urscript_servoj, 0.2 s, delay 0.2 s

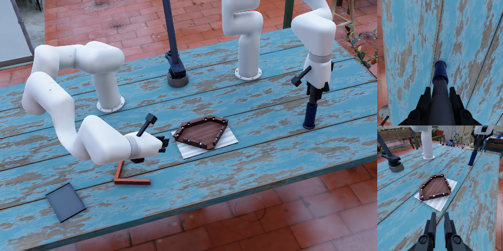R joints -50 66 72 88 -5 85 -105, 551 -187 170, -47 71 -52, 83 55 0, 14. L joints 8 -3 -20 131 -2 52 90, 484 421 171, 1 1 -100, -99 -17 -1, 33. Camera 1536 -289 1113, -73 15 -67, 27 96 -7
servoj([-0.8746, 1.1494, 1.2611, 1.5376, -0.0927, 1.4763, -1.8263]) # right
rq_move(215) # right
servoj([0.1424, -0.0594, -0.3466, 2.2788, -0.0358, 0.9067, 1.5623]) # left
rq_move(160) # left

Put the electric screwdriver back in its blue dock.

rq_move(93) # left
